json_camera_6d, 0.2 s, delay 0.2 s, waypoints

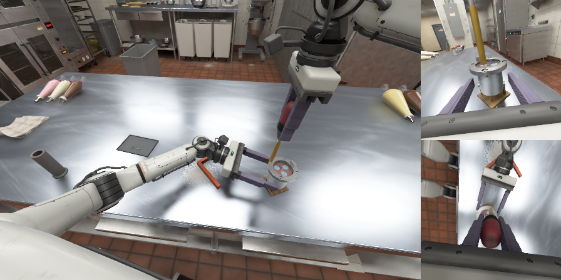R 188 -25 408, 0 71 71, 15 -70 70, 36. L 208 113 528, 93 34 -9, -31 67 -67, 86. Base. Head 18 45. Camera 513, 0 -71 -71
{"right": {"position": [0.188, -0.025, 0.408], "rotation": [-0.989, -0.106, 0.100, 0.145, -0.698, 0.702], "gripper": 0.036}, "left": {"position": [0.208, 0.113, 0.528], "rotation": [0.169, -0.655, -0.736, -0.313, 0.672, -0.671], "gripper": 0.086}, "base": [0.000, 0.000, 0.000], "head": [0.315, 0.786]}

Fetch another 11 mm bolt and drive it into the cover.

{"right": {"position": [0.188, -0.026, 0.407], "rotation": [-0.989, -0.107, 0.100, 0.146, -0.701, 0.697], "gripper": 0.026}, "left": {"position": [0.232, 0.119, 0.525], "rotation": [0.161, -0.656, -0.737, -0.313, 0.674, -0.669], "gripper": 0.086}, "base": [0.000, 0.000, 0.001], "head": [0.314, 0.786]}
